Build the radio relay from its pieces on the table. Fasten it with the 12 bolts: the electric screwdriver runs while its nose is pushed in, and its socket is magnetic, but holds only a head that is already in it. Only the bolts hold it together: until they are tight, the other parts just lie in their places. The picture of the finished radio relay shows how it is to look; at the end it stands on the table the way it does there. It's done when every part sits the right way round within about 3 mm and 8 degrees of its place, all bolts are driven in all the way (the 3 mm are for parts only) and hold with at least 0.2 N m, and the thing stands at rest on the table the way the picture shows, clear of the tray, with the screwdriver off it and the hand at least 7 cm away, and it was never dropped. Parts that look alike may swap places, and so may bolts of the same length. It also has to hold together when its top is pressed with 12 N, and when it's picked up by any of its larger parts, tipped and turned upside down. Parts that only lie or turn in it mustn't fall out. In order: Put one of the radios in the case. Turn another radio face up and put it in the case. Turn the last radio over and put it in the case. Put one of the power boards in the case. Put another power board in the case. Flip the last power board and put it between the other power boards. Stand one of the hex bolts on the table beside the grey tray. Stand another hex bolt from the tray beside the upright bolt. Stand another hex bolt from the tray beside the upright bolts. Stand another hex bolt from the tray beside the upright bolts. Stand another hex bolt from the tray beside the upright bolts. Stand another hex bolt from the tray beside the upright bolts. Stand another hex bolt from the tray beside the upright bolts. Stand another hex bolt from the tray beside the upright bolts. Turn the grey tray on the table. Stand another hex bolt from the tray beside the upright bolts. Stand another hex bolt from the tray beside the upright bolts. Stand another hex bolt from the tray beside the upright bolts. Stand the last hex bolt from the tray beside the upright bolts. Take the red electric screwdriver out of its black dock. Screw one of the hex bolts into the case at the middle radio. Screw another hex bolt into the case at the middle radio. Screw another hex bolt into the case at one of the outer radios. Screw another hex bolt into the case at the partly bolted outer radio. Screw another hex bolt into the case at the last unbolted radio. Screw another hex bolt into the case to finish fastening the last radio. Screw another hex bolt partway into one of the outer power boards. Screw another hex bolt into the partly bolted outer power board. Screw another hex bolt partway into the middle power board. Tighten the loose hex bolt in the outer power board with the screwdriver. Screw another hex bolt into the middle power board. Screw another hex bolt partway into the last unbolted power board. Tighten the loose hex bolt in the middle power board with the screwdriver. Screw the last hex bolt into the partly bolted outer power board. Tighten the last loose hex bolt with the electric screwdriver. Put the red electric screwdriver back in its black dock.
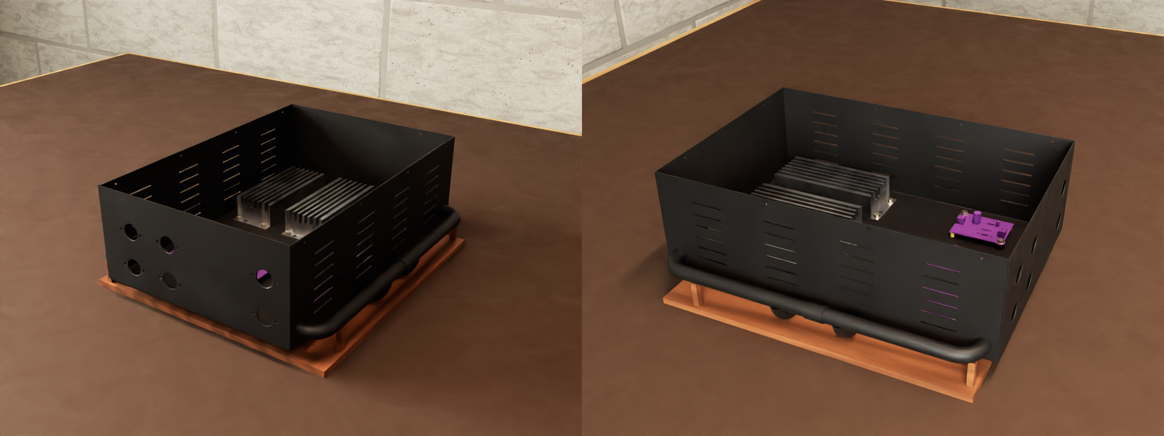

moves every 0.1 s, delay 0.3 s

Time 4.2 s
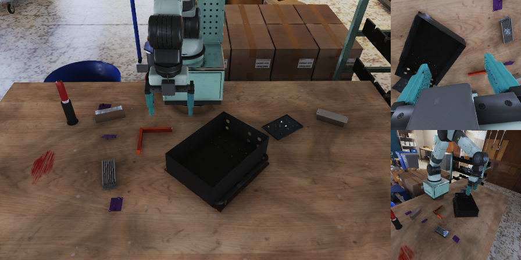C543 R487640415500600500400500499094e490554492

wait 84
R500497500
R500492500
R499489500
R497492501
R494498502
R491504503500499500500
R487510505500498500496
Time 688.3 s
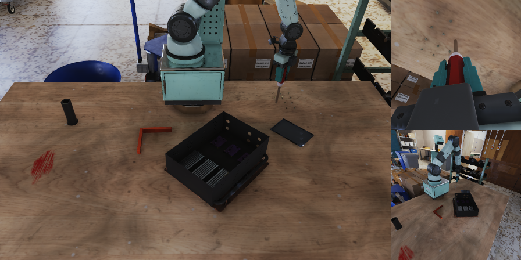C543 R595693537502600503426503433027e553563532

hold
hold
hold
hold
hold
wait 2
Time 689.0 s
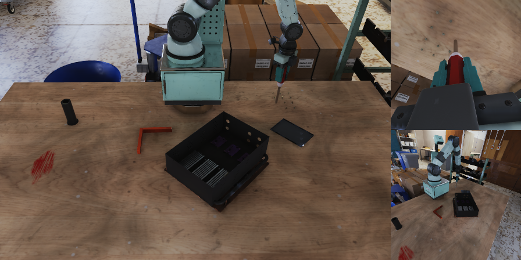C543 R595693537502600503426503433027e553563532

hold
R500495499
R500488498
R499482494500502500500
R497481489500504500500
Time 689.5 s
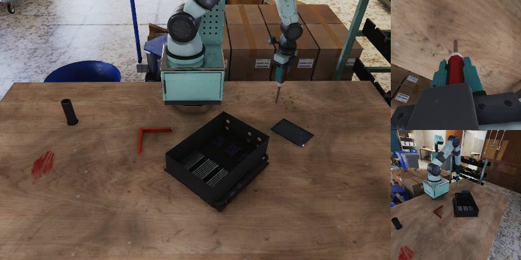C543 R595693537502600503426503433027e553563532

R495480481500507500500
R493478474500509500500e479487486
R492474468500511500500
R490470461499513500500
R490468458499514500500
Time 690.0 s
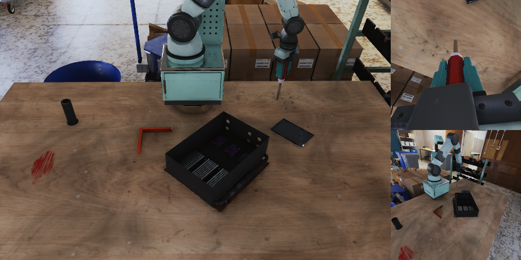C543 R593684531502600503421504438027e547558530

R490468457500514500500
R489468456500515501500
R487468455499515501500
R483471455499516500500
R479477455500517500500
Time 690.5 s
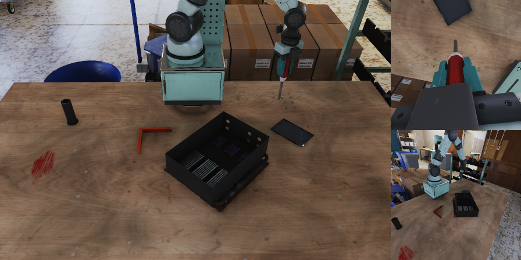C543 R588669511503600502409503458027e534551524

R474484456500518501500
R470490457499518501500
R467495456499518500500
R466499455500518500500
R465500455500519501500
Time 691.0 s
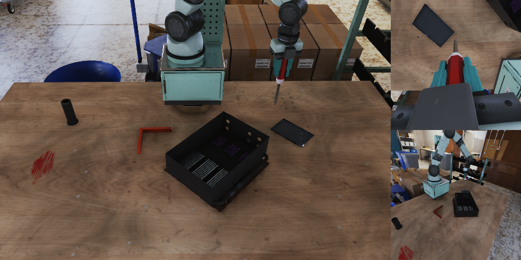C543 R578657488502600501401502487027e523547521

R463500458500519501500
R460501462499518501500
R456503464499519501500
R454505468500519501500
R451506470500519500500
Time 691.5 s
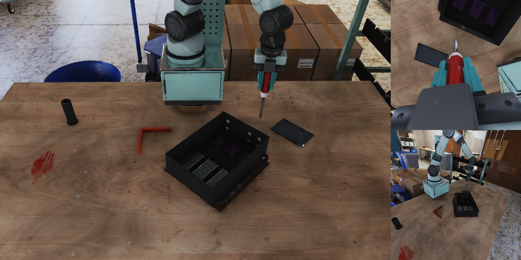C543 R560656466502600500402501520027e518547516

R452505473500517500500
R455504475500516501500
R461505479500515501500
R466508482500513501500
R471514485500511500500
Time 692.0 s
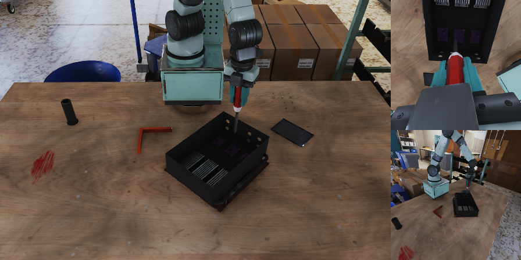C543 R536659450501600500413501550027e513548510

R477520488500508500500
R482526492500506501500
R488530495
R495532498500502500500
R499533500
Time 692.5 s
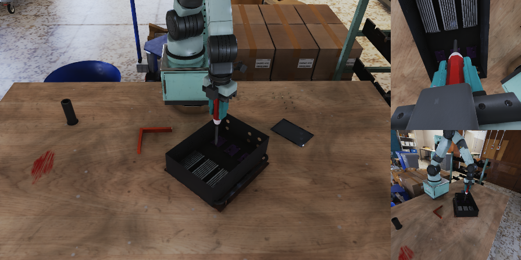C543 R520666443500600500425500566027e511551502

R501530501
R500525501
R500515500
R500506500
hold
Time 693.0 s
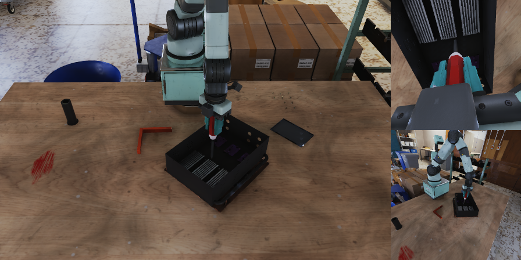C543 R518682442500600500427500568027e514557491

R500499500
hold
hold
hold
hold
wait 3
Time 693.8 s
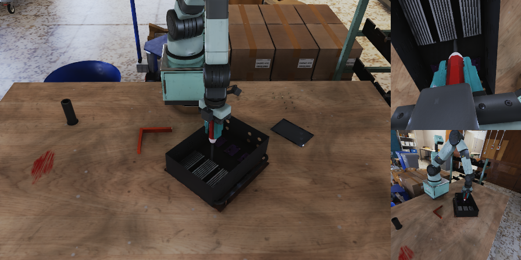C543 R518685442500600500427500568027e514559488

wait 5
R500500499
R499501498
R498502496
R498502497
R499502498
hold
hold
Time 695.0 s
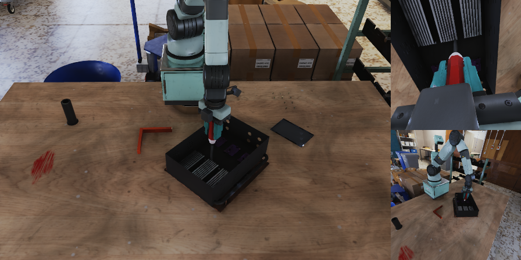C543 R518686441500600500427500568027e514560487

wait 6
R501500500
R501500501499500500500
R501500502499500501500
hold
hold
hold
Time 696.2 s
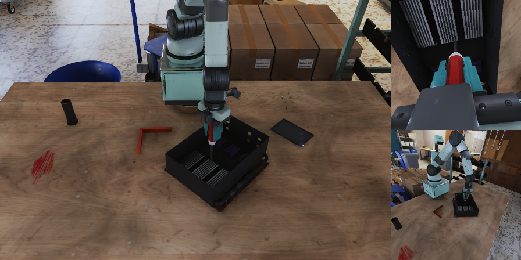C543 R518687441500600500427500568027e514561487

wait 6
R500500500
hold
R500500500
R500500500
hold
R500500500
R500500500
R500501500
hold
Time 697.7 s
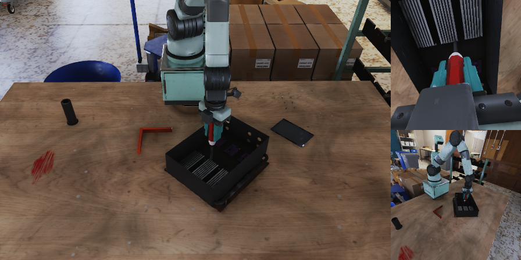C543 R518687441499600499427500568027e515561487

hold
hold
R500500500
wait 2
R500500500
hold
R500501500
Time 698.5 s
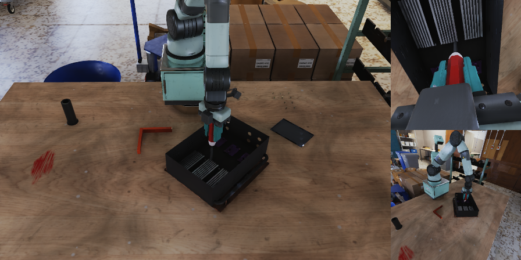C543 R518688441499600499427500568027e515561487

hold
hold
hold
R500500500
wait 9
R501501500
R501502500
R500503500
R500503500
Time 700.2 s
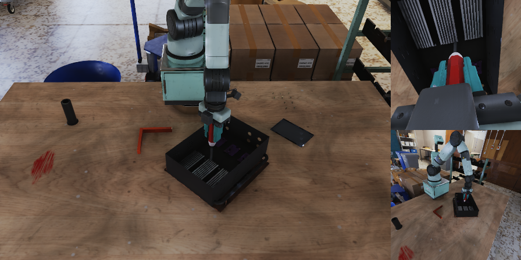C543 R518688441499600499427500568027e515561486

R500503500
hold
R500503500
hold
R500503500
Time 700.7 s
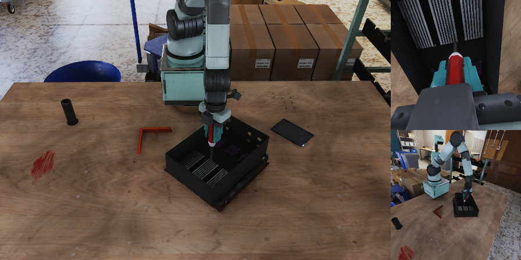C543 R518689441499600499427499568027e515562486

hold
R500504500
hold
hold
hold
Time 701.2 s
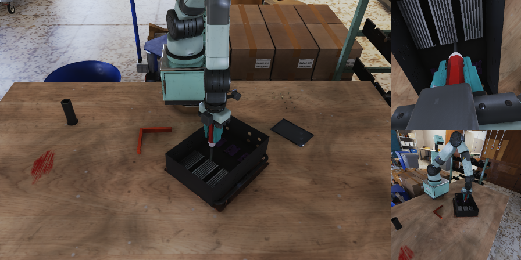C543 R518689441499600500427499568027e515562486

hold
hold
hold
R500504500
hold
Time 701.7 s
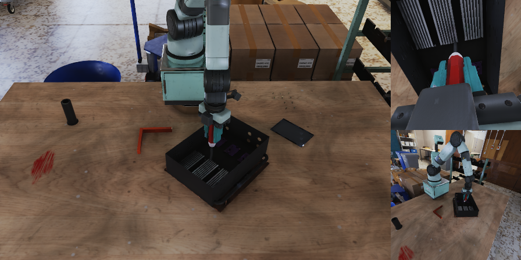C543 R518689441499600500427499568027e515562486

hold
hold
hold
hold
hold
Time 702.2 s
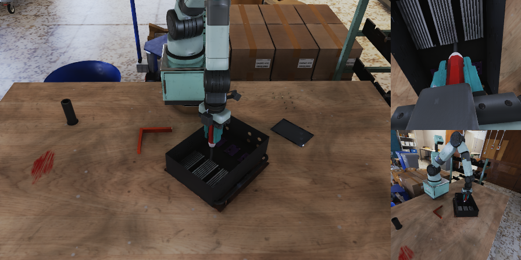C543 R518689441499600500427499568027e515562485

R500504500
hold
hold
hold
hold
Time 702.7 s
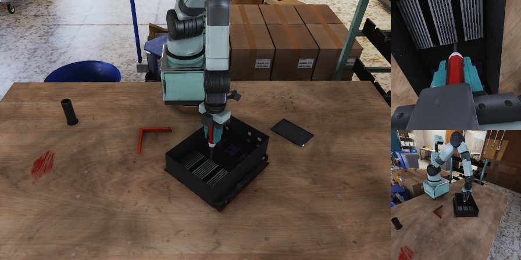C543 R518690441499600500427499568027e515562485

hold
hold
hold
R500504500
hold
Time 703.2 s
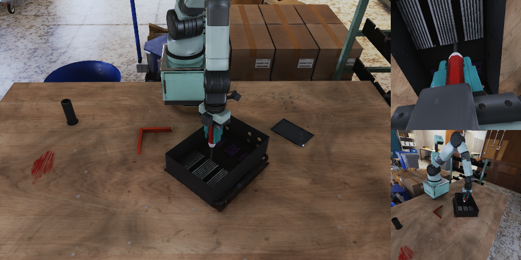C543 R518690441499600500427499568027e515562485

hold
hold
hold
hold
hold
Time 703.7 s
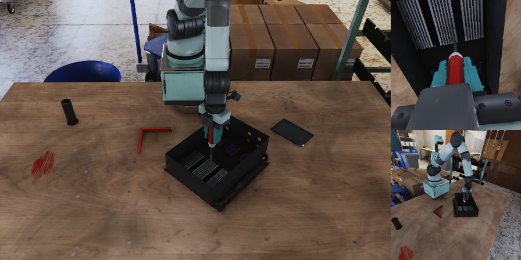C543 R518690441499600500427499568027e515562485

hold
R501502501
R501499501
R501497501
R500496500
R500494500
R500493500500500499500
R500494499
hold
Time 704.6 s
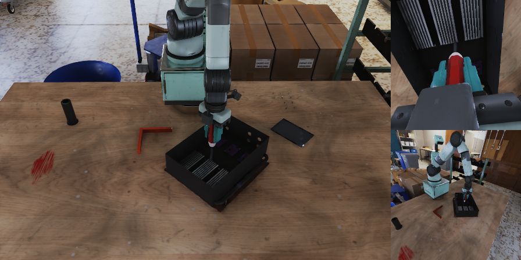C543 R518689441499600499427500568027e515562486

hold
hold
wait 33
R500495501
R500484501
R500472500
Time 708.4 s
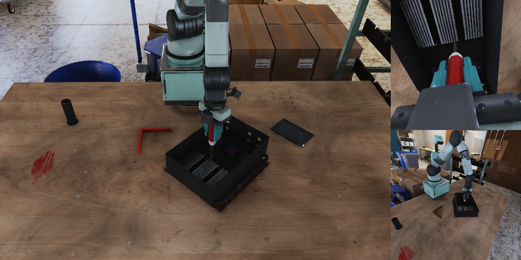C543 R518687441499600499427500568027e515561487

R500463499
R501460499
R505462501500498500500
R510468505500496500500
R516473509500494500500
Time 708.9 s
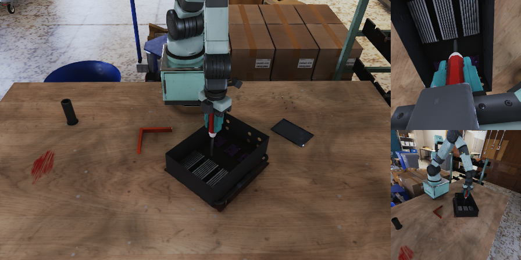C543 R518675441499600499427500568027e513556493

R523478512500492500500
R528484514500490500500
R534489517500489500500
R539493520501486500500
R546494524501484500500
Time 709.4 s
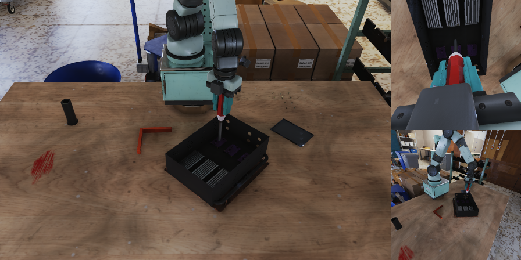C543 R526661445500600499420500560027e511549505

R548495525500483500500
R550495526500482500500
R549495530500482500500
R545496534500482500500
R541497538500482499500
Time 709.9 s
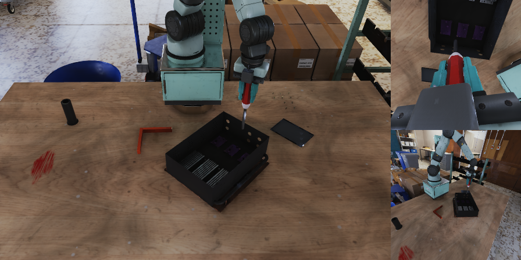C543 R548658456499600499407500537027e515548511

R539499542501482499500
R536500545501482500500
R534500546500482500500
R534500548500482500500
R533501549500482500500
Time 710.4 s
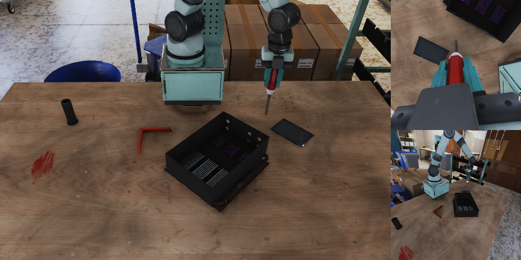C543 R570656475500600499400500506027e520547517

R529504548501482500500
R526509549501482500500
R521515550500483500500
R516521552500483500500e516506505
R512524551500484499500e517508501
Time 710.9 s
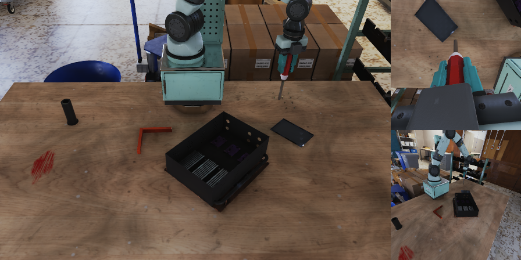C543 R586658499500600499403500474027e526548523

R509527550501484500500
R509527549501485500500e523512502
R508527549501485500500
R507525544500486499500e524514507
R505523540500487500500
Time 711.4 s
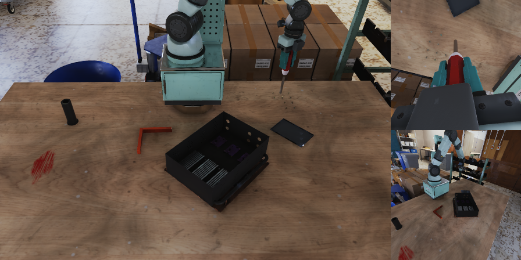C543 R593670525500600500415500447027e535552525

R505522534500489500500
R504519525500492500500
R503518517500495500500
R502517510500497500500
R501517504
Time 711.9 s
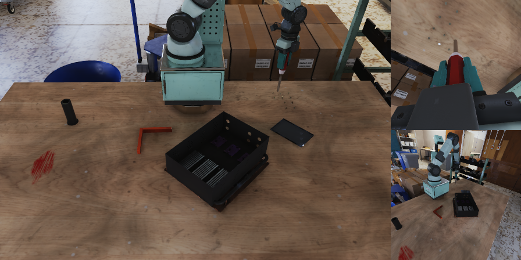C543 R597682545500600500429500430027e547559530

R500514501
R500507500
hold
hold
hold
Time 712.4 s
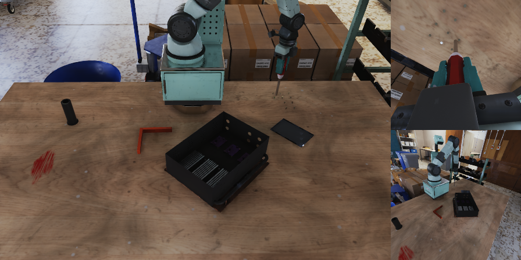C543 R597691549500600500432500427027e554564533

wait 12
R499500499
R497500498
R496501496
R495500496
R495500497
R497500498
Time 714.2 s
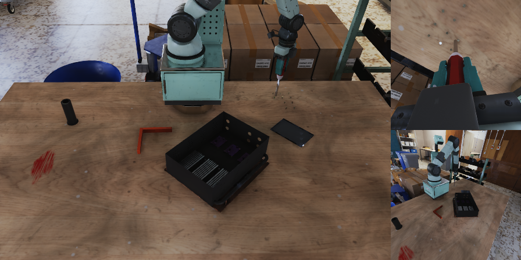C543 R596691549500600500432500427027e555564533

hold
hold
hold
hold
hold
hold
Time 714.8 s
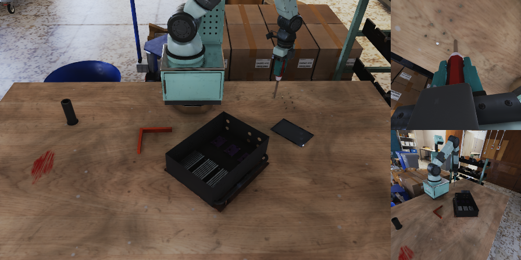C543 R595692547500600500432500427027e554564532

hold
R500499500
R499499499501500499500
hold
hold
hold
R500499500
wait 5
R500500500
hold
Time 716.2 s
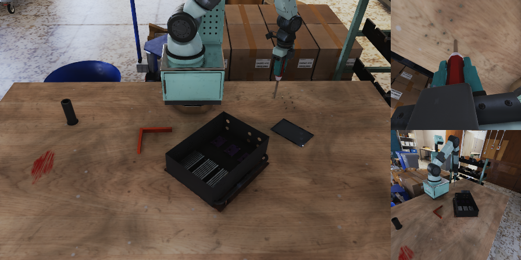C543 R595691547501600500432501427027e554563532

R500501500
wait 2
R500500500
hold
R500500500
R500500500
hold
R500500500
R500500500
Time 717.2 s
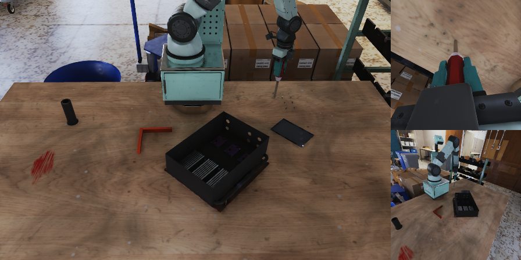C543 R595692547501600500432501427027e554564532

hold
R500500500
R500500500
R500501500
hold
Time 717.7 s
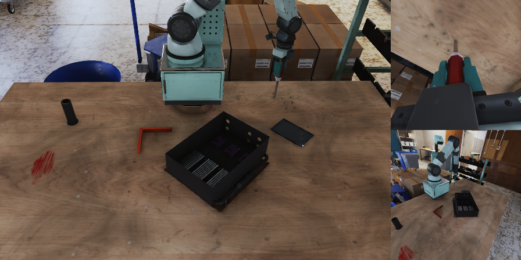C543 R595692547501600500432501427027e554564532

hold
hold
hold
hold
Re500498513
hold
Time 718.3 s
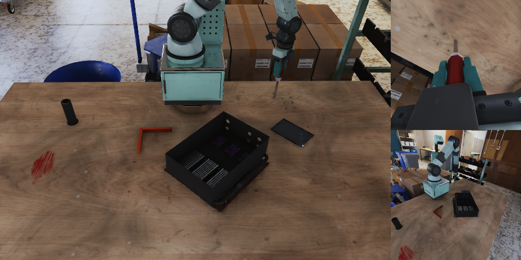C543 R595693547501600500432501427027e554564532

hold
hold
hold
hold
hold
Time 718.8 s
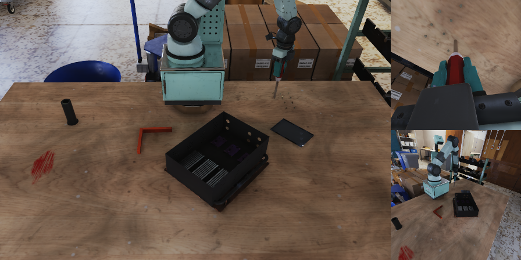C543 R595693547501600500432501427027e554564535

hold
hold
hold
hold
hold
hold
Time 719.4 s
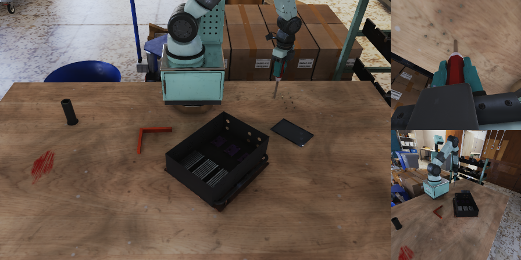C543 R595693547501600500432501427027e554564535

hold
hold
hold
hold
hold
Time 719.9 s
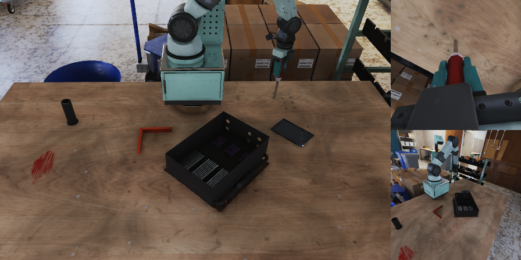C543 R595693547501600500432501427027e554564535

hold
hold
hold
hold
hold
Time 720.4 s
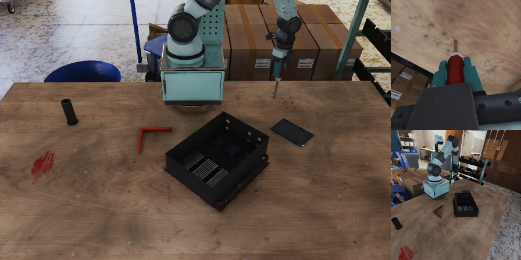C543 R595693547501600500432501427027e554564535

hold
hold
hold
hold
hold
hold
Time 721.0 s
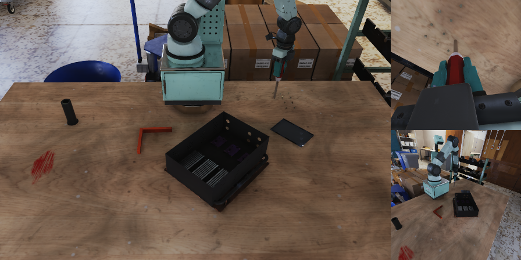C543 R595693547501600500432501427027e554564535

hold
hold
hold
hold
hold
hold
